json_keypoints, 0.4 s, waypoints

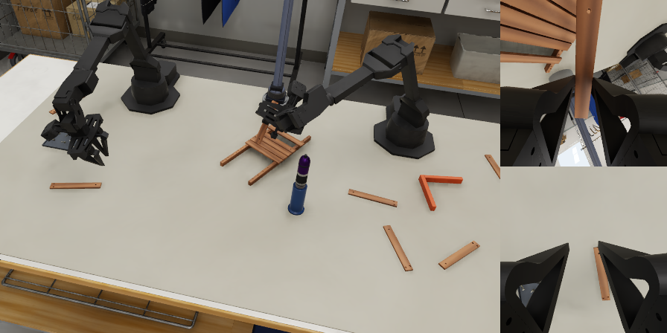R 510 -420 96, -13 20 -97, 99 13 -10, 36. L 242 12 124, -66 -45 -59, 16 -86 48, 20. Camera 1261 138 887, -72 -12 -69, -21 98 4
{"right": {"points": [525.8, -444.3, 212.3, 483.0, -424.2, 98.6, 537.8, -416.7, 92.9]}, "left": {"points": [321.7, 66.4, 195.5, 245.1, -5.2, 133.8, 238.7, 28.9, 114.9]}}

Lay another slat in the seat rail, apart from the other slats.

{"right": {"points": [538.7, -470.7, 186.4, 508.8, -472.8, 67.0, 562.8, -459.9, 66.1]}, "left": {"points": [308.0, 54.9, 202.6, 236.8, -1.0, 121.8, 229.5, 32.4, 112.8]}}
